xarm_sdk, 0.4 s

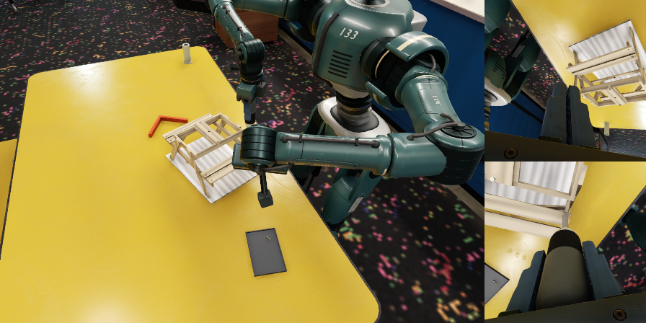R 328 -76 260, 0 0 -100, -71 -70 0, 36. L 432 241 349, -29 -50 -81, 86 -50 0, 2. Base. Camera 667 712 885, -26 -66 -70, -93 37 0
right.set_servo_cartesian([327.8, -76.1, 259.7, 180.0, 0.0, -45.3])
right.set_gripper_position(274)
left.set_servo_cartesian([431.6, 240.7, 349.3, 179.8, 35.4, 59.6])
left.set_gripper_position(13)
base.move(0.0, 0.0, 0.0)

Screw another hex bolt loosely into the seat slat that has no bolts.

right.set_servo_cartesian([323.3, -100.8, 258.6, 187.6, 4.6, -44.9])
right.set_gripper_position(0)
left.set_servo_cartesian([431.7, 240.7, 349.5, 179.8, 35.4, 59.6])
left.set_gripper_position(0)
base.move(0.0, -0.1, 0.0)
